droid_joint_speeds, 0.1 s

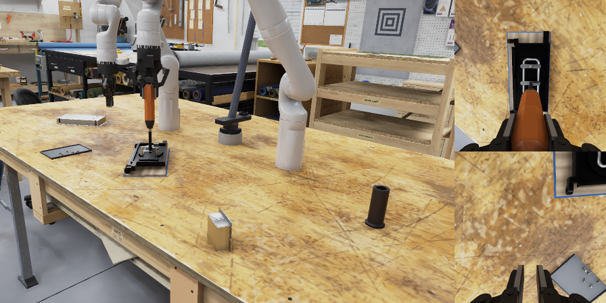R joints -45 27 -67 120 31 53 95, 375 -300 931, 0 0 -100, 71 70 0, 15. L joints 23 32 -40 82 21 73 67, 393 -24 1004, 1 0 -100, -75 66 -1, 32. Camera 1137 976 1203, -72 -62 -31, -67 74 5

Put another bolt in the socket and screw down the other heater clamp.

[0.00, 0.00, 0.00, 0.00, 0.00, 0.00, 0.00, 0.82, 0.00, -0.04, -0.01, -0.09, -0.03, 0.12, 0.03, 1.00]
